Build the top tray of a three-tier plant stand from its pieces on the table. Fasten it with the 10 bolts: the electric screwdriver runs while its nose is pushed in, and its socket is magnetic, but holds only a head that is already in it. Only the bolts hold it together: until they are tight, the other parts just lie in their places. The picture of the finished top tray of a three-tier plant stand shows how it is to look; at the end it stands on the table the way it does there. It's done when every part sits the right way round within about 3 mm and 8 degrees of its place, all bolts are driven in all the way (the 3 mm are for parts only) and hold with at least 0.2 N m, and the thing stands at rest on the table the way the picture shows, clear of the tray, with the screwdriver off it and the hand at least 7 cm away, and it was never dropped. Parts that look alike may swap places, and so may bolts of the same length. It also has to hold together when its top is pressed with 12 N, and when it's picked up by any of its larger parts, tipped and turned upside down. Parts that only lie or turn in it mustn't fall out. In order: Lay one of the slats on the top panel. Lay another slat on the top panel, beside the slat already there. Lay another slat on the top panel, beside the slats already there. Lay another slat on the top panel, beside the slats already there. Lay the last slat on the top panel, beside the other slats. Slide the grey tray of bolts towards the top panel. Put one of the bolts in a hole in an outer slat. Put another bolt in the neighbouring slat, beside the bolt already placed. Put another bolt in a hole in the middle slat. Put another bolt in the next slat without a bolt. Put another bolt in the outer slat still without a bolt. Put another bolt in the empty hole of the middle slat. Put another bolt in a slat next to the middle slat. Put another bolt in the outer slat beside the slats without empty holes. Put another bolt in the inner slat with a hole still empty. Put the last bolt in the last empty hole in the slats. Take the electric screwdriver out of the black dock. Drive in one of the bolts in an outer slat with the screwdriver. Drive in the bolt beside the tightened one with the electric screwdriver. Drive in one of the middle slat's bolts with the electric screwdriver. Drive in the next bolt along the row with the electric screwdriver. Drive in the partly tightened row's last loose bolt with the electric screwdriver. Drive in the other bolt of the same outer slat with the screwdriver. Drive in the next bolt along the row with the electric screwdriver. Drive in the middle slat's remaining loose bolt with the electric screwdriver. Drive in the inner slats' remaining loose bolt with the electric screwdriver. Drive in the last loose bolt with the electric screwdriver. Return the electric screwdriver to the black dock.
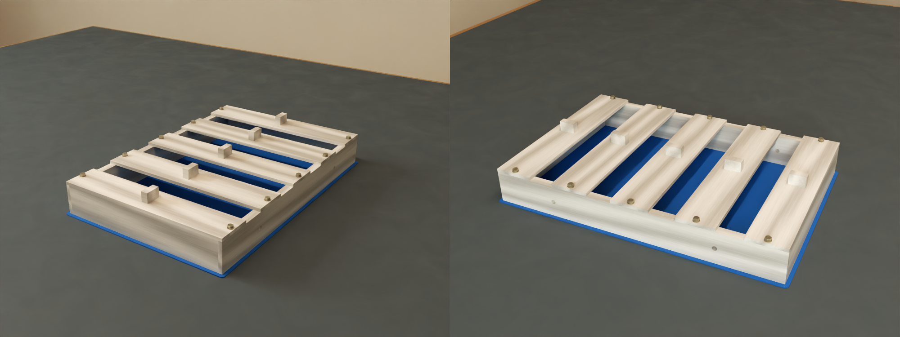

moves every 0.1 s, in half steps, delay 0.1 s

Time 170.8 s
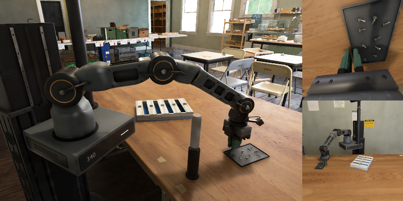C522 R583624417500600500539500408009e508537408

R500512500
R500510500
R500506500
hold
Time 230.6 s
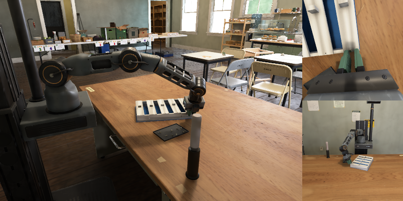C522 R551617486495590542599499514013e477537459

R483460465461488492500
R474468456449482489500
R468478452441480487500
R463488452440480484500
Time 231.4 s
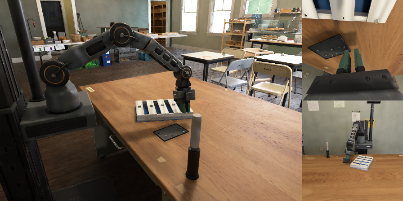C522 R539609468512595472592499538013e466510468

R475506463455484479500
R477510468456484480500
R478518469457486478500
R481526473460486477500
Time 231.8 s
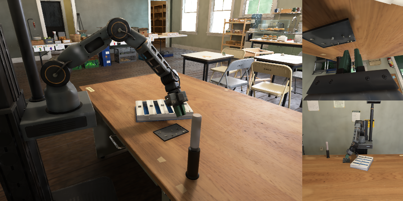C522 R535610462529581448588500548013e464509471

R486534480468488480500
R492536491478490485500
R494532494488494493500
R496524495
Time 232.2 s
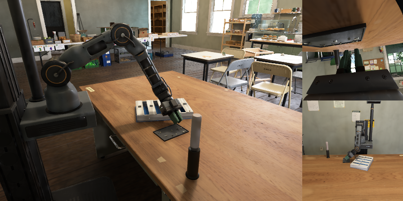C522 R531617457544562435583500556013e466515475

R498512499
hold
hold
hold
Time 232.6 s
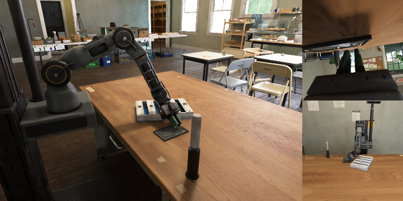C522 R531620457545560434582501557013e467517476

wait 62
R501502498
R503506499500502500500
R503510499500504500500
R502514501500504500500
R502514501500504500500
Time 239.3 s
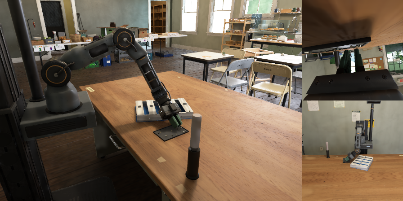C522 R531621457544560433583501555013e468519476

R502508501
R500504500
R500502500500500500487
hold
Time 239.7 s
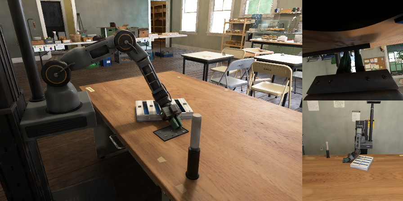C522 R532623457543560432584500554013e469521476

hold
hold
hold
hold
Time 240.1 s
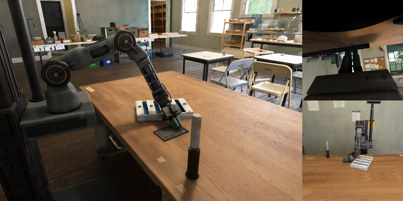C522 R532623457543560432584500554006e469521476

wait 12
R498498499503502502500
R498484499509502505500
R499468502517504510500
R500462512533510519500
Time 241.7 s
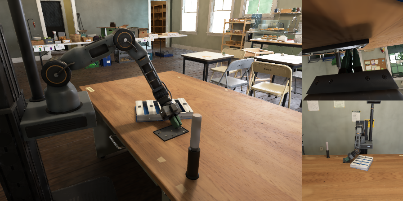C522 R531621457541564435585500553006e468519475

R502464522545512523500
R504470530547512522500
R504476534547510522500
R503482536545510521500
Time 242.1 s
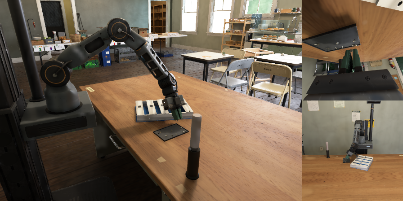C522 R532613463522589459589498545006e464508469

R503484536546510519500
R503488539547510518500
R504492541550512517500
R505494549555512520500
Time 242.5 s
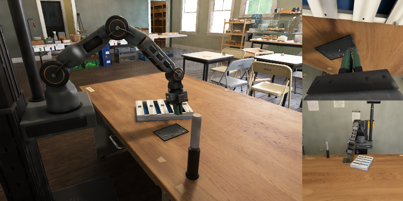C522 R533610471507599491593496536006e465507464

R506496554558512519500
R510502556560514516500
R512512553557514514500
R508522534542510510500
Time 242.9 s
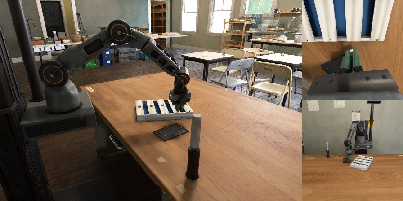C522 R534610482497595532597495525006e469513459

R503528520527504506500
R499526506512502502500
R499520502
R500510500
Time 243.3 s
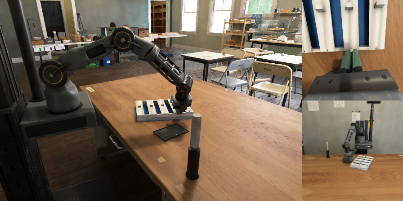C522 R535615485495590543597495522006e471517458

R498504499
hold
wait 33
R500502500
R499504502
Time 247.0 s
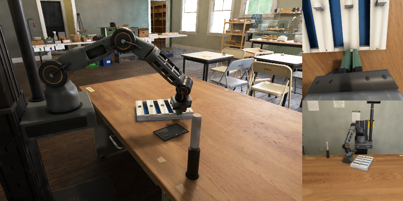C522 R535616485495590543597495522006e472518458

hold
R499502502
R502502501
hold
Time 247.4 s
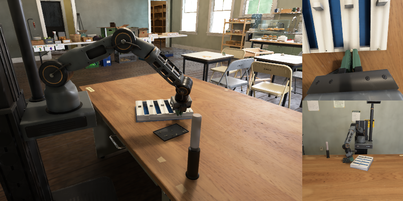C522 R535617485495590543597495522006e472519458

hold
R499500502
hold
R498500499
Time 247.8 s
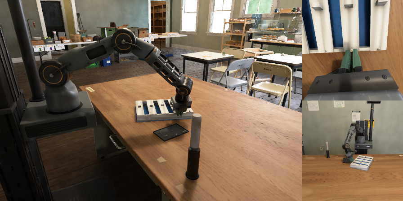C522 R535617485495590543597495522006e472519458

hold
R501500498
hold
R503500499
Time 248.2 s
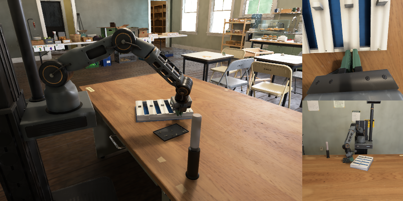C522 R535617485495590543597495522006e472519458

hold
hold
hold
R500502500
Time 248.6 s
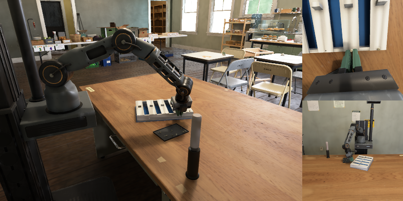C522 R535617485495590543597495522006e472519458

hold
hold
hold
hold
hold
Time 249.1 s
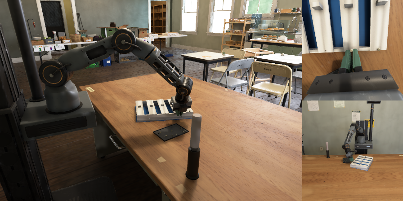C522 R535617485495590543597495522006e472519458

hold
hold
hold
hold
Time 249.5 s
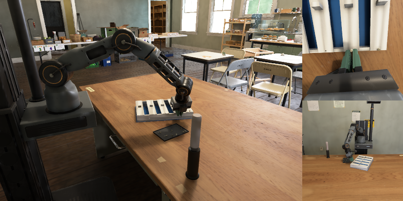C522 R535617485495590543597495522006e472519458

hold
hold
hold
hold
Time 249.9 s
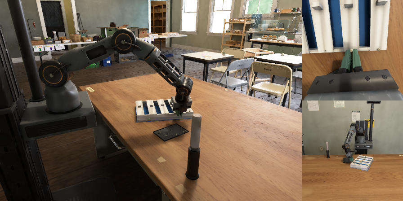C522 R535617485495590543597495522006e472519458

hold
hold
hold
hold
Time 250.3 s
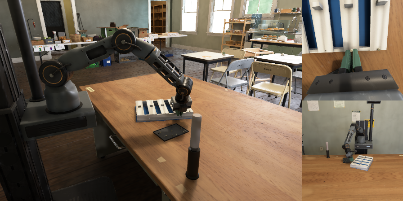C522 R535617485495590543597495522006e472519458

hold
hold
hold
hold
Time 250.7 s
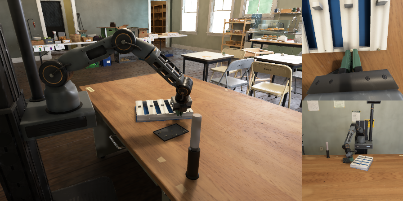C522 R535617485495590543597495522006e472519458

hold
hold
hold
hold
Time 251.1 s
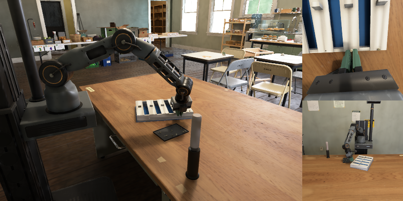C522 R535617485495590543597495522006e472519458

hold
hold
hold
hold
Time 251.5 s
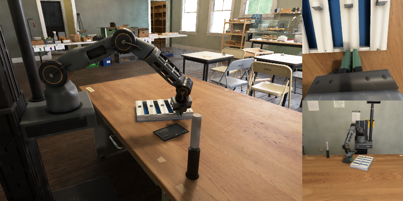C522 R535617485495590543597495522006e472519458

hold
hold
hold
hold
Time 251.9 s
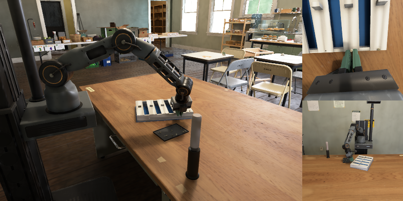C522 R535617485495590543597495522006e472519458

hold
hold
hold
R500498500
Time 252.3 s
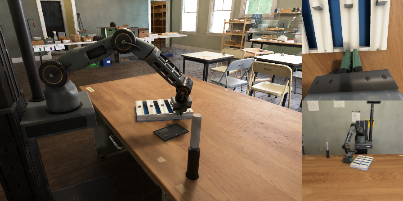C522 R535617485495590543597495522006e472519458

hold
R502498501
hold
hold
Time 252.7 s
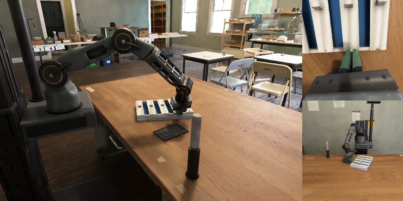C522 R535617485495590543597495522006e472519458

R499502502
R497502501
hold
R499502497
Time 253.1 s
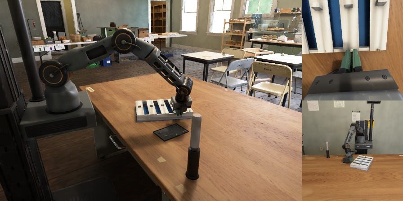C522 R535617485495590543597495522006e472519458

hold
hold
R502500501
hold
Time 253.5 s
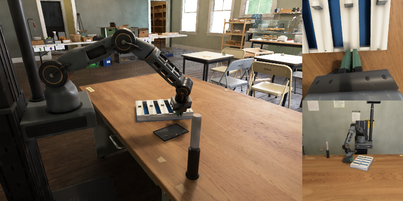C522 R535617485495590543597495522006e472519458

hold
R500502500
hold
R500500500
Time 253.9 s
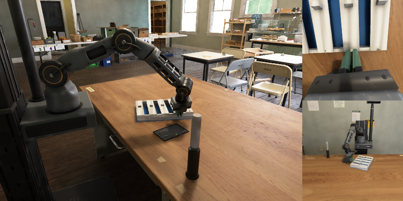C522 R535617485495590543597495522006e472519458

hold
hold
hold
hold
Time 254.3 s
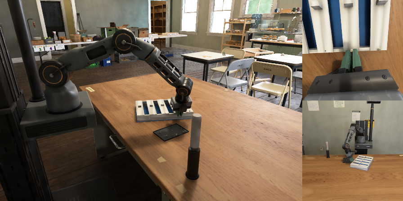C522 R535617485495590543597495522006e472519458

hold
hold
hold
hold
